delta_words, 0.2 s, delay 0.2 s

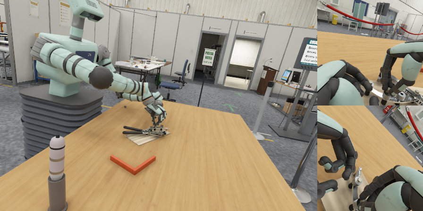R 38 399 926, 0 100 1, 93 0 -37, 1, tips 13 32 104, 20 46 105, 5 46 104. L 43 395 974, -39 50 -77, -89 0 45, 5, tips 15 -27 90, 15 -52 92, 5 -36 62. Base. Camera 449, 4 30 95, 99 -14 0

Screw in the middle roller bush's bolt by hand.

R down 1 tipaway 0 open 13t500494501i500506501m500507501 L right 0 close 1t500500500i500500500m500500500 B500500500
